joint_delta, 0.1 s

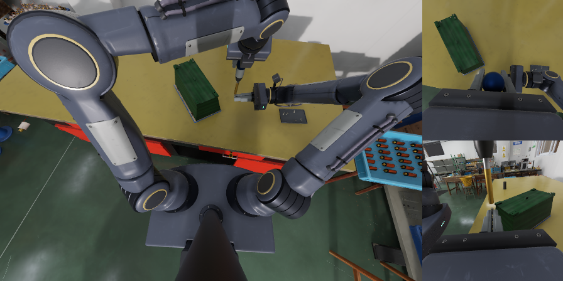R joints 24 40 10 103 56 72 40, 452 -90 970, 0 99 -15, 100 0 0, 2. L joints -37 32 22 79 -48 76 65, 461 -79 1132, 48 0 -88, 0 -100 0, 35. Torso joints 480. Base. Camera 31 2 1470, 39 2 -92, 5 -100 0

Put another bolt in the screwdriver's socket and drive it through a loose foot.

R500500500500500500500498 L500502499505498495504465
